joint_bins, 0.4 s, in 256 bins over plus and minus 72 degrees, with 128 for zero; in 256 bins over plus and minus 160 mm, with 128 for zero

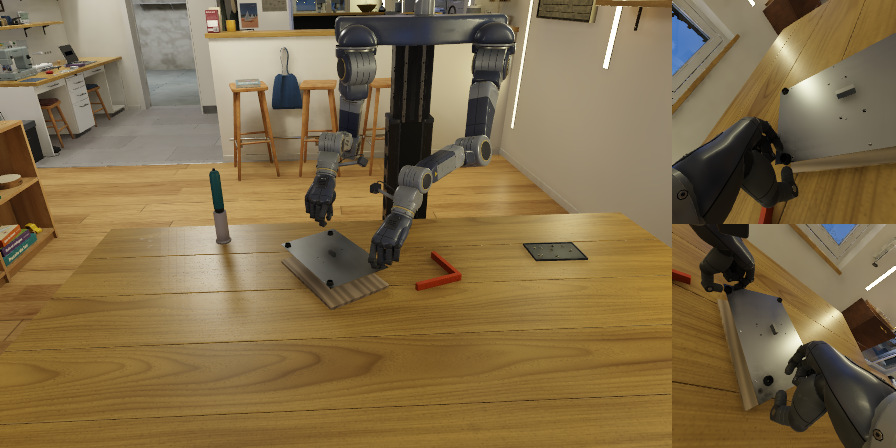R joints -20 -19 38 119 8 -64 5, 376 -323 88, 4 -2 -100, 95 -31 4, 14, tips 17 26 106, 17 68 107, 7 43 74, -10 40 66, -21 39 60. L joints -29 46 -22 43 11 -47 7, 564 -182 56, 5 -3 -100, -78 63 -6, 15, tips 17 -26 106, 17 -68 108, 7 -44 74, -10 -40 66, -21 -39 59. Torso joints 620. Base. Camera 1568 -333 677, -90 3 -44, 4 100 -2

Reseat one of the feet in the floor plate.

128 128 128 128 128 128 128 37 128 128 128 128 128 128 128 128 128 128 128 128 128 128 128 128 128 128 128 128 127 128 40 128 128 128 128 128 128 128 128 128 128 128 128 128 128 128 128 128 128 128
